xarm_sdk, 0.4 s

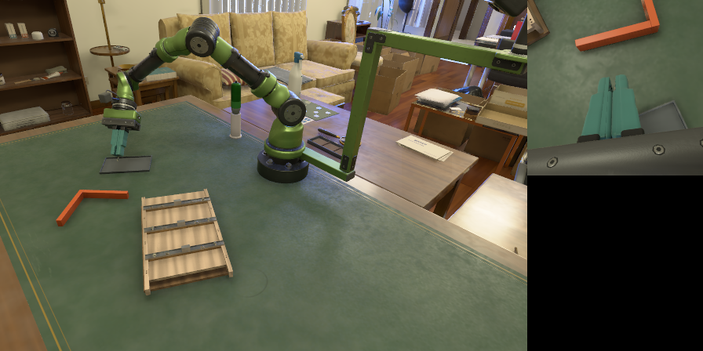R 421 -275 850, 48 45 -75, 69 -72 1, 5. Camera 721 629 1331, -60 -60 -53, -73 69 5
arm.set_servo_cartesian([420.9, -275.2, 849.8, 179.5, -41.1, 44.3])
arm.set_gripper_position(41)

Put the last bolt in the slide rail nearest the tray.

arm.set_servo_cartesian([433.8, -186.4, 867.3, 179.9, -22.0, 52.0])
arm.set_gripper_position(0)
